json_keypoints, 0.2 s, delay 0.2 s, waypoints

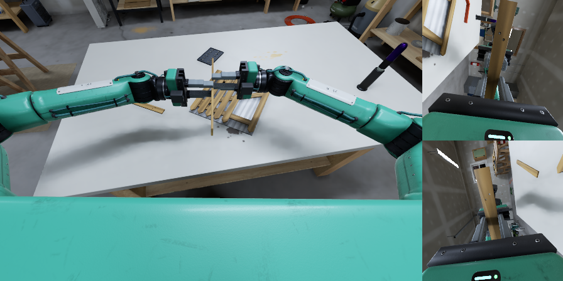R 559 -10 229, -1 100 0, 0 0 -100, 26. L 523 9 229, -1 -100 0, 0 0 100, 26. Base. Camera 123 1 584, 52 0 -86, 1 -100 0
{"right": {"points": [559.6, -129.5, 229.6, 558.9, -9.5, 252.5, 558.8, -9.6, 206.2]}, "left": {"points": [523.7, 129.2, 229.7, 523.2, 9.2, 252.4, 523.1, 9.3, 206.5]}, "base": [0.0, 0.0, 0.000]}

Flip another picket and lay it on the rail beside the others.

{"right": {"points": [560.0, -129.5, 228.5, 559.2, -9.4, 250.0, 559.1, -9.6, 206.1]}, "left": {"points": [523.9, 129.6, 230.1, 523.3, 9.6, 265.1, 523.3, 9.6, 195.2]}, "base": [0.0, -0.1, 0.001]}
